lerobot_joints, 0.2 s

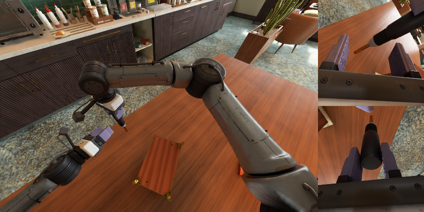R joints 97 13 -87 88 97 -94 -50, 520 19 270, 0 1 -100, 82 57 1, 34. L joints 62 55 -80 123 12 -16 -85, 506 97 192, 58 -79 -20, -59 -57 57, 70. Torso joints 263. Base. Head -27 54. Camera 225 -33 643, 52 -27 -81, -45 -89 0
{"right_j1.pos": 97.4, "right_j2.pos": 13.1, "right_j3.pos": -86.8, "right_j4.pos": 88.0, "right_j5.pos": 97.2, "right_j6.pos": -94.3, "right_j7.pos": -49.8, "right_grip.pos": 37, "left_j1.pos": 61.9, "left_j2.pos": 54.9, "left_j3.pos": -80.5, "left_j4.pos": 123.3, "left_j5.pos": 11.9, "left_j6.pos": -16.0, "left_j7.pos": -85.4, "left_grip.pos": 75, "t1.pos": 263.4, "forward.pos": 0.0, "left.pos": 0.0, "turn_left.pos": 0.0, "pan.pos": -27.0, "tilt.pos": 53.9}

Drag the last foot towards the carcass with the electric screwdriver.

{"right_j1.pos": 97.4, "right_j2.pos": 13.0, "right_j3.pos": -86.8, "right_j4.pos": 87.8, "right_j5.pos": 97.3, "right_j6.pos": -94.4, "right_j7.pos": -49.8, "right_grip.pos": 1, "left_j1.pos": 53.3, "left_j2.pos": 52.8, "left_j3.pos": -74.6, "left_j4.pos": 123.6, "left_j5.pos": -5.3, "left_j6.pos": -14.6, "left_j7.pos": -93.0, "left_grip.pos": 75, "t1.pos": 263.5, "forward.pos": 0.0, "left.pos": 0.0, "turn_left.pos": 0.0, "pan.pos": -27.1, "tilt.pos": 53.9}
